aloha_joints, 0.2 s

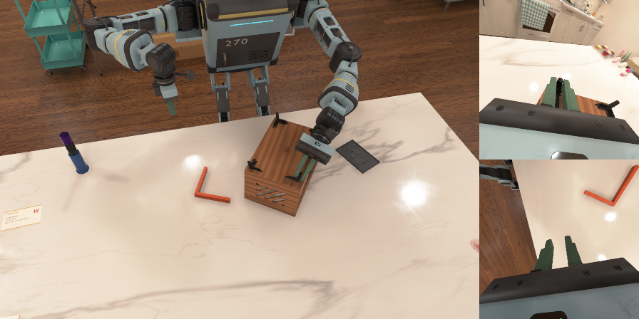R joints 135 69 -99 115 -81 94 -53, 440 -352 240, 0 0 -100, 99 16 0, 23. L joints 105 14 -84 49 107 -18 163, 793 12 207, 67 -65 -35, -62 -75 21, 12. Torso joints 405. Base. Camera 1421 -304 1082, -63 13 -76, 20 98 -1
[1.834, 0.237, -1.467, 0.858, 1.867, -0.307, 2.853, 0.11, 2.357, 1.202, -1.729, 2.007, -1.409, 1.646, -0.924, 0.21, 0.405, 0.000, 0.000, 0.000]

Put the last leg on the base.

[1.823, 0.237, -1.456, 0.853, 1.871, -0.309, 2.833, 0.07, 2.356, 1.202, -1.729, 2.007, -1.409, 1.645, -0.924, 0.21, 0.405, 0.000, 0.000, 0.000]
